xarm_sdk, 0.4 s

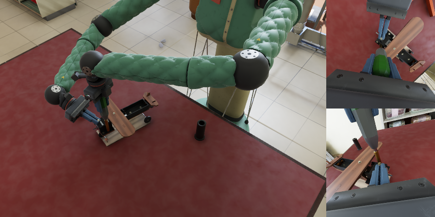R 854 -132 122, -24 91 -34, 97 26 0, 3. L 837 -86 236, 0 1 -100, -98 -21 0, 33. Camera 1254 583 1057, -51 -44 -74, -65 76 0
right.set_servo_cartesian([854.3, -132.3, 122.4, 179.9, -70.1, 105.0])
right.set_gripper_position(21)
left.set_servo_cartesian([837.0, -85.9, 235.9, -179.8, 0.3, -78.0])
left.set_gripper_position(258)

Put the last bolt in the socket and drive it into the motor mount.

right.set_servo_cartesian([855.6, -132.1, 119.4, 180.0, -70.0, 104.9])
right.set_gripper_position(0)
left.set_servo_cartesian([837.1, -86.5, 247.1, -179.8, 0.0, -78.0])
left.set_gripper_position(155)
